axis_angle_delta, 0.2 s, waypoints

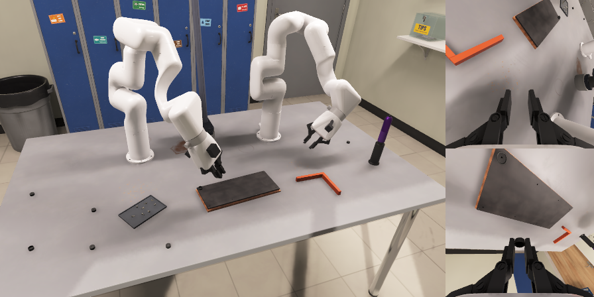R 460 -80 149, 12 46 -88, -60 74 31, 16. L 323 400 108, 9 -72 -69, -60 -59 54, 28. Camera 1318 -363 816, -80 28 -54, 32 95 2

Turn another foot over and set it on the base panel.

right position: 1.2 -1.6 -2.3; rotation: -0.99 -0.11 -0.08 16.4; gripper: 0.9
left position: -3.0 9.6 -1.4; rotation: 0.99 -0.07 0.09 12.7
